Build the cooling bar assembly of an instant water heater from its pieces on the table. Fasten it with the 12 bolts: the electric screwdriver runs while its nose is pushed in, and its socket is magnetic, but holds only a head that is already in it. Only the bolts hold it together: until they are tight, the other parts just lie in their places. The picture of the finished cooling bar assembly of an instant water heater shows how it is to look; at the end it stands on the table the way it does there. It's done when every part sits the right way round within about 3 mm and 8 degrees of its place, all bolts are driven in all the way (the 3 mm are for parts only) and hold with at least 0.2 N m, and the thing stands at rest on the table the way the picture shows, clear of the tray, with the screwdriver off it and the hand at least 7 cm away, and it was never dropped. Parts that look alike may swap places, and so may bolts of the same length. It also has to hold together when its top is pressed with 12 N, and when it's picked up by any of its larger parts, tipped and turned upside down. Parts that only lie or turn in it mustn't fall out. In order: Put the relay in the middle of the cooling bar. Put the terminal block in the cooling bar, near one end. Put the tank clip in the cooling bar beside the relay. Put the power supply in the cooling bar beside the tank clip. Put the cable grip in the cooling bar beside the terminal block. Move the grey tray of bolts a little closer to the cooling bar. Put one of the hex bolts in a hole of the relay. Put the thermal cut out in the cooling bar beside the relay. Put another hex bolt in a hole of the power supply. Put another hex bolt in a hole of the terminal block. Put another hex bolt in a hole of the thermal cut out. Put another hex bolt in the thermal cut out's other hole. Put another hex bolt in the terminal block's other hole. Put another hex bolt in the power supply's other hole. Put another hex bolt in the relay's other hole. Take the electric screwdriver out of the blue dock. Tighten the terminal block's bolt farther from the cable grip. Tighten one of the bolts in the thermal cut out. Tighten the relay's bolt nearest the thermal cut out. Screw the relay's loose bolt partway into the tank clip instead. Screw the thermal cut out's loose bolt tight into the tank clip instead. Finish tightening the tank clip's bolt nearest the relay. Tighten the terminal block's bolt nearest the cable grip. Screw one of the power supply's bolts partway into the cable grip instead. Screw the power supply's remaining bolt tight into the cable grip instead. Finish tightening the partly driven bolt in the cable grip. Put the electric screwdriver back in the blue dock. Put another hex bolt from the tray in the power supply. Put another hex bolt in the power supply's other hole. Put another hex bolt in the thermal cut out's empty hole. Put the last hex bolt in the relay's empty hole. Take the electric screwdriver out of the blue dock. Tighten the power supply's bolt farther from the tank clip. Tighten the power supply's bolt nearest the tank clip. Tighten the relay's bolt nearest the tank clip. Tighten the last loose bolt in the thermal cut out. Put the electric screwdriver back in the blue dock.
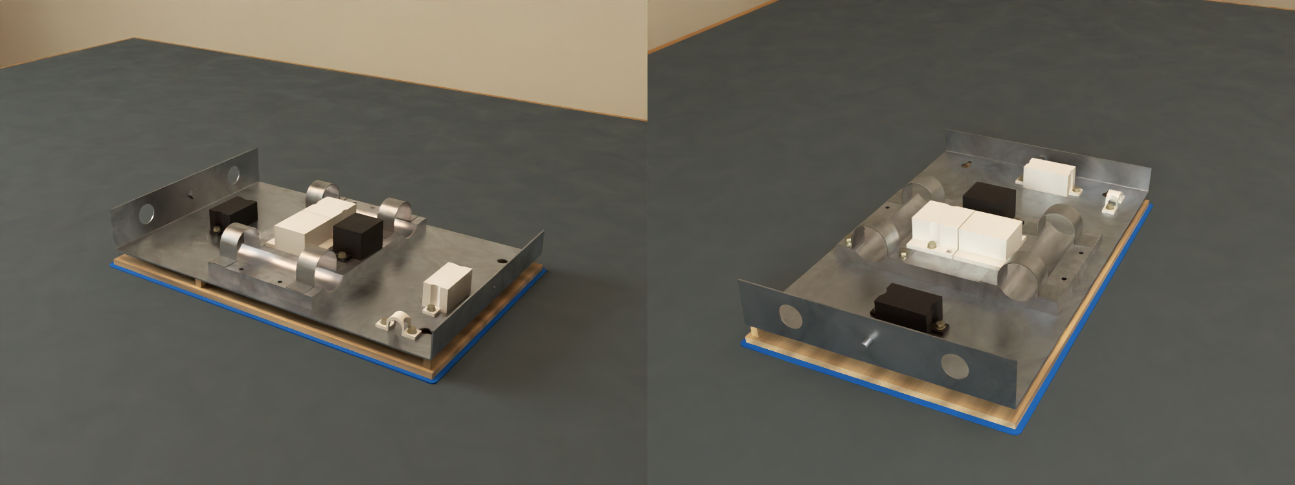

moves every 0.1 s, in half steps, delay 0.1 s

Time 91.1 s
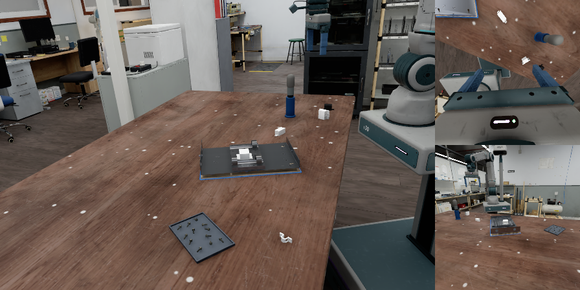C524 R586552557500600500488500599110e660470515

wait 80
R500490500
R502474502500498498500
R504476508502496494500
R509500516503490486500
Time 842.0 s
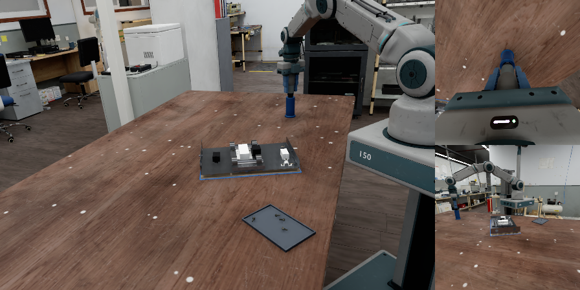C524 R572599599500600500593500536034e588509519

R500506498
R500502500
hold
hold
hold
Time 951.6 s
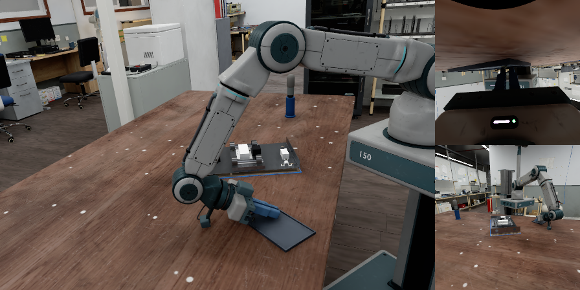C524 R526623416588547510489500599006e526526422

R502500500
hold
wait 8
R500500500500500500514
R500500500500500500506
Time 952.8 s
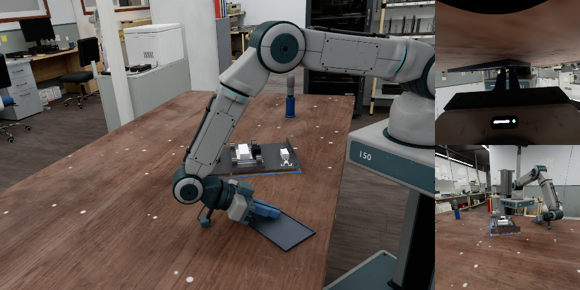C524 R526624416588547510489500599006e526526422

hold
hold
R500494500500498500500
R500482500500494500500
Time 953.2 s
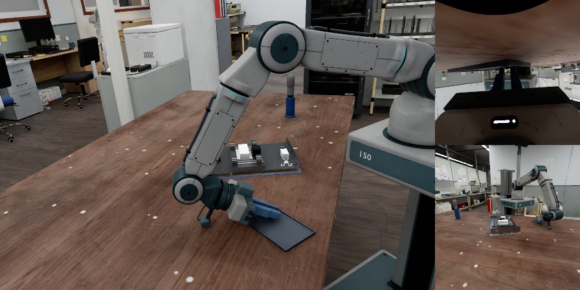C524 R526624416588547510489500599012e526526422

R500472500500486500500
R500472500500476500500
R500476502500470500500
R500476502500468500500
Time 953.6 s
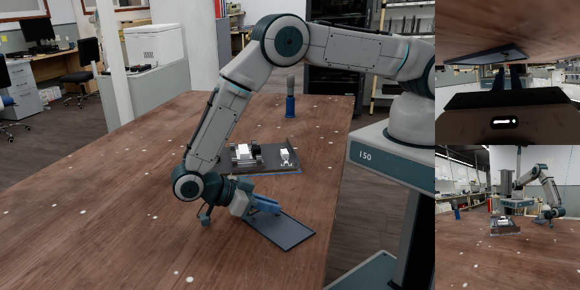C524 R526619416586547519479500598012e528522419

R500486502500474500500
R500512500
R500530500
R498528500
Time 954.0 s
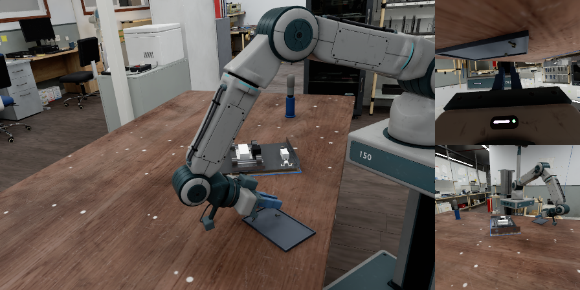C524 R526617416582547533463500593012e530521414

R500516500
hold
R500502500
hold
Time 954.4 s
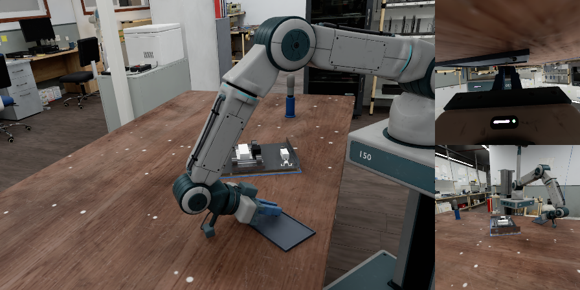C524 R526621416582547533463500593012e529524414

hold
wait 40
R502500500500508500500
R502502500500516500500
R500506502500516500500
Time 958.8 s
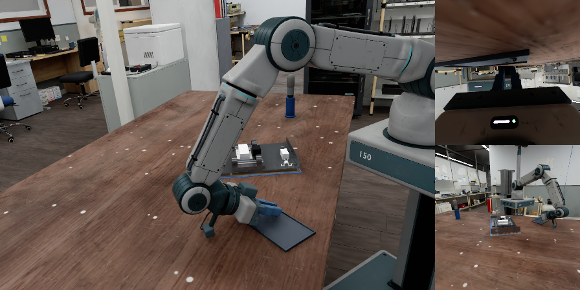C524 R526621416583547531465500594012e528524414

R500508500500512500500
R500508498
R500508498
R500506500
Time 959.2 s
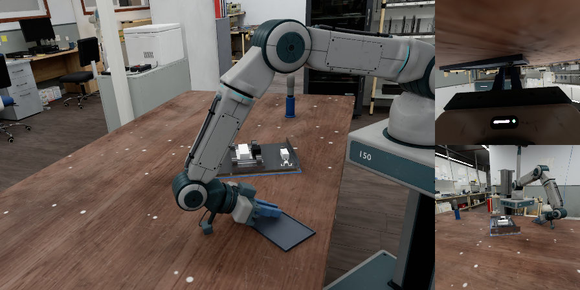C524 R526623416585547524473500596012e527525417

R500506500
hold
hold
hold
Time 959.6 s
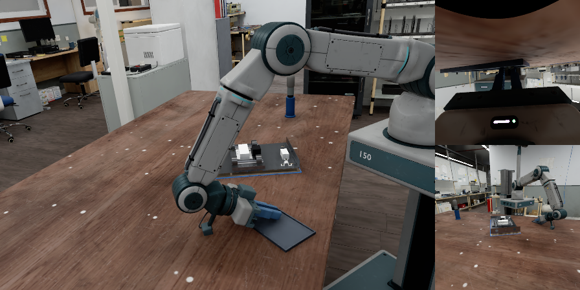C524 R526624416585547524473500596012e527526417

hold
hold
hold
R502500502
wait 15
R500500500500500500497
hold
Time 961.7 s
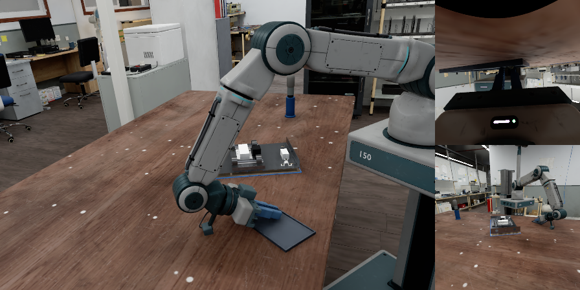C524 R526624416585547524473500596012e527526417

R500500500500500500497
hold
hold
hold
R500494500
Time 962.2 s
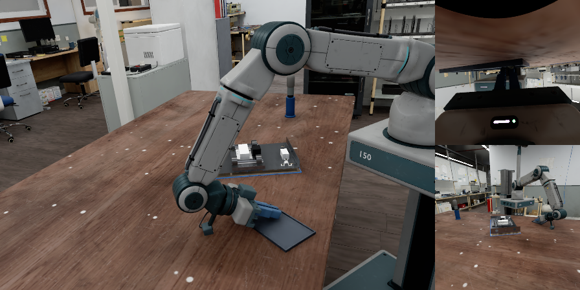C524 R526624416585547524473500596006e527526417

R500482500
R500474500
R500476500
R502484500
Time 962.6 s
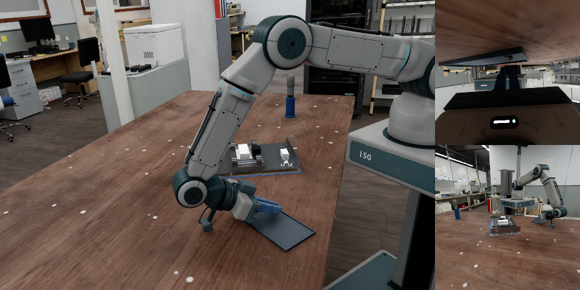C524 R526620416585547524473500596006e528524417

hold
hold
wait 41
R500498500
R498486506500504504500
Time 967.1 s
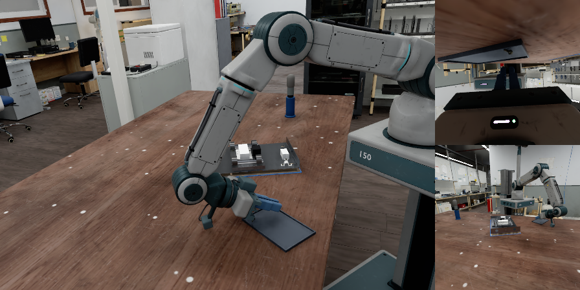C524 R526619416585547524473500596006e528522417

R497474514500510510500
R497476524499518518500
R498486532499524524500
R498494536499530524500
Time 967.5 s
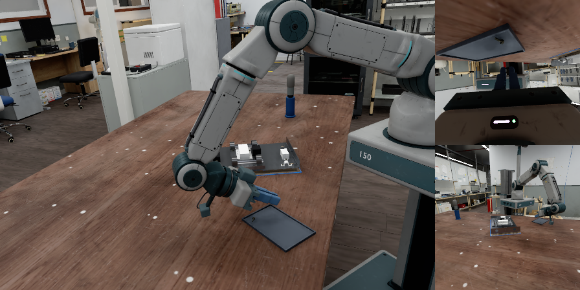C524 R526615419583553518480498598006e530515420

R500496538499532524500
R498496538501532524500
R498496538503530524500
R498496538507530522500
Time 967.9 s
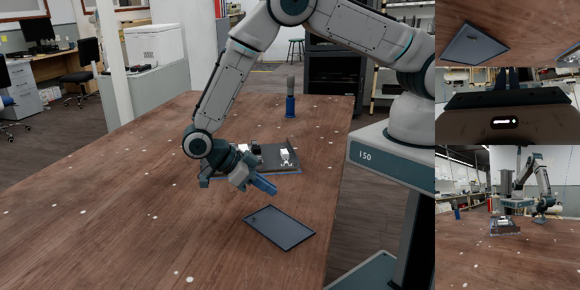C524 R526614427574567500503497600006e534503430

R496496540509530522500
R496496542513530521500e525460531
R498496540515530521500
R500496538519528521500
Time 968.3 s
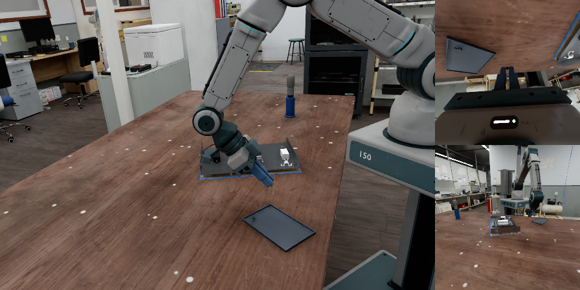C524 R525613435561578490525492596006e539495437

R500494536521528519500
R498494536519528519500
R498496538519528519500
R498496540519526521500
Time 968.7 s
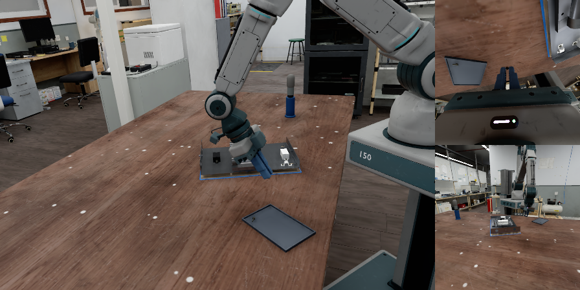C524 R524612443547588490547485587006e544487438

R498496538519526521500
R498496538517528521500
R498496538515530519500
R498496538513530521500
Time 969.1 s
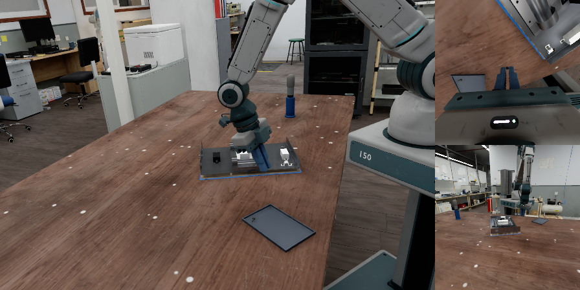C524 R524611451531595494566483573006e550481438

R498494540513530521500
R500494538511530521500
R500496538511530521500
R500498540509530522500
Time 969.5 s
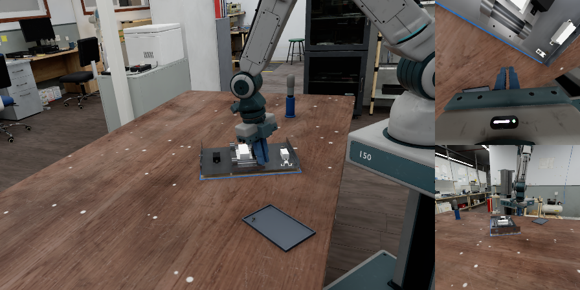C524 R523610460515599498583489555006e554477439

R498496540509532522500
R496496544511532521500
R496496546513532519500
R498496550515532515500
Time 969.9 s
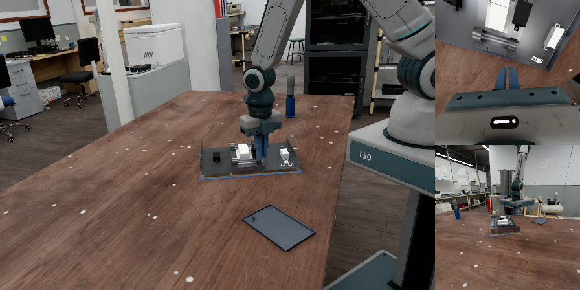C524 R523610468499600504594500534006e558474442

R497496554517532511500
R497500554518530507500
R496506552520528505500
R498514542516522505500
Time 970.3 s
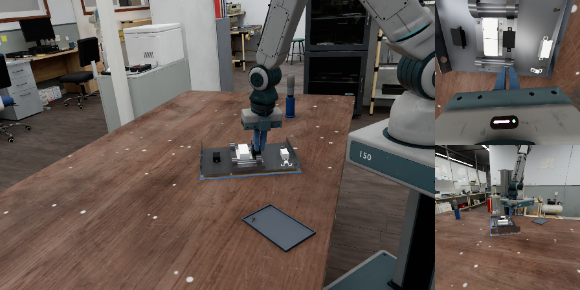C524 R522609480492598516599506512006e557475440

R499522528510512504500
R501526516504506502500
R500524506502502500500
R500514502
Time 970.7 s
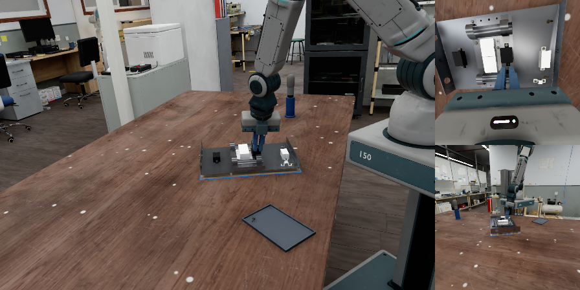C524 R522613486492597525600508501006e552479439

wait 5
R500500500
hold
hold
R500504500
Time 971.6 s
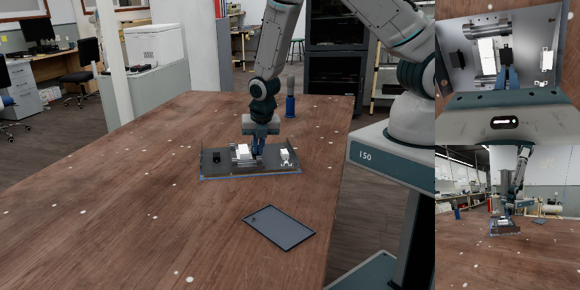C524 R522615486492596525600508501006e551481439

R498508502
R498510502
R500508502
R502506502
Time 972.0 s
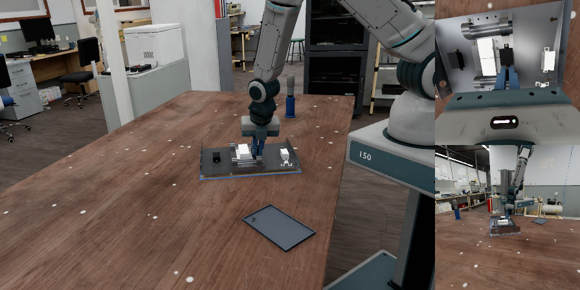C524 R522617487492596525600508501006e550482440

hold
R500502500
hold
R498502500
R498502498
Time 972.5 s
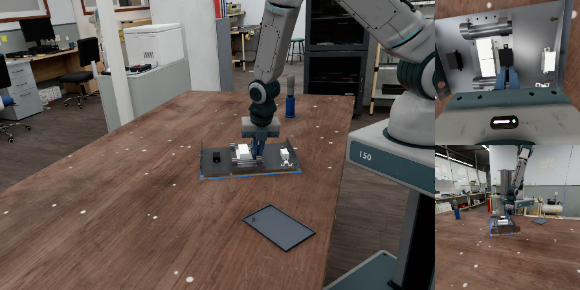C524 R522618487492596525600508501006e549482441

R500502498
R500502500
R500504500
R500506500
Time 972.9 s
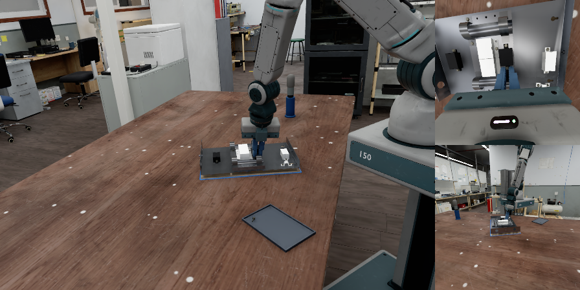C524 R522618487493596525600507501006e549482441

R500506500
hold
R500502502
hold
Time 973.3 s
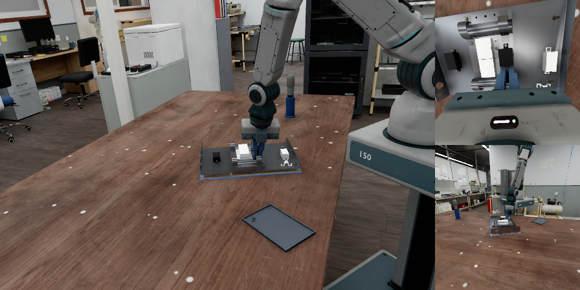C524 R522619487492596525600508501006e548483441

R502502504
R500502502
hold
R498502500
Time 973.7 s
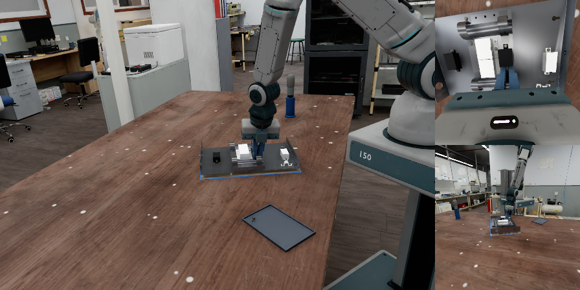C524 R522619487492596525600507501006e548483442

R498502498
R500502496
hold
R504500498
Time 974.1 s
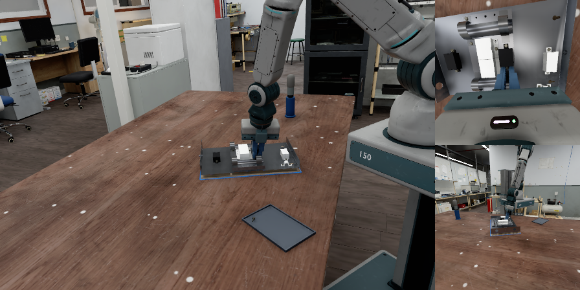C524 R522619487492596525600508501006e548483441

hold
R504502500
hold
R500502500
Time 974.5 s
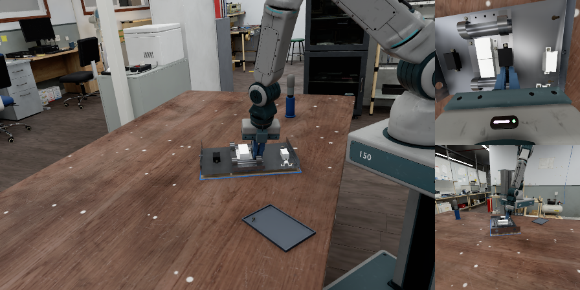C524 R522619487492596526600508501006e548483441

R498502500
hold
hold
hold
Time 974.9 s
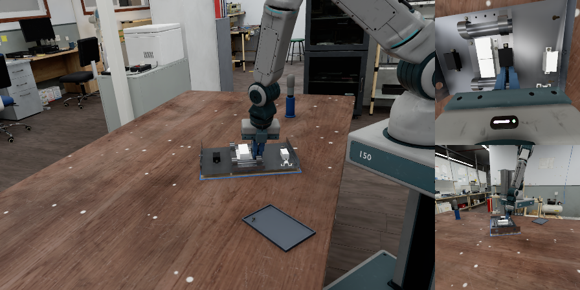C524 R522619487492596525600508501006e548483441

hold
hold
R500498500
R500494500
R500490498
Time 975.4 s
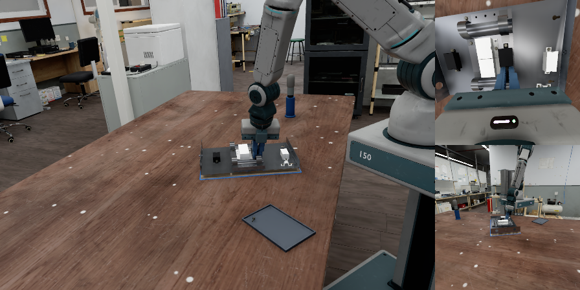C524 R522619487492596525600508501006e548483441

R500488498
R500486498
R500486500
R502490500
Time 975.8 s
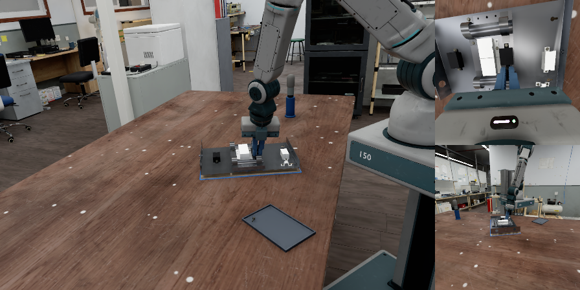C524 R522617486492596525600508501006e550482440

R500494500
hold
hold
hold
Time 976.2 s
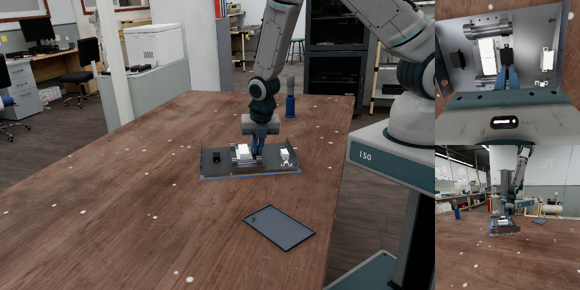C524 R522615487492596525600508501006e551481439

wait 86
R502490490496498500500
R501474478490496498500
R502466462480492497500
R502468448470488495500
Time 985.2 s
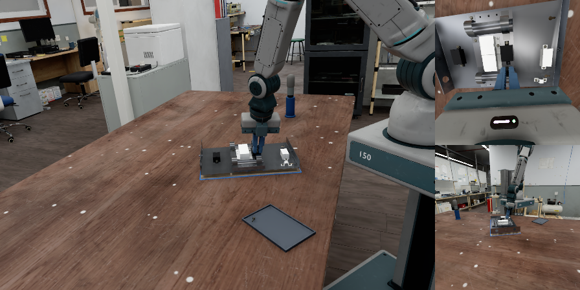C524 R522613484492597522600507502006e553478439

R503472440466486494500
R501472436464486494500
R501480430464486492500
R501486430463484490500
